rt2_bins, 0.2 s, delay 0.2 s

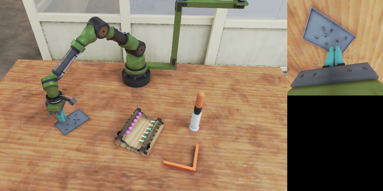R 371 -328 39, 0 0 -100, 100 0 0, 6. Camera 1109 109 884, -74 -4 -68, -6 100 0

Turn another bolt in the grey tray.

0 127 129 120 128 128 113 255
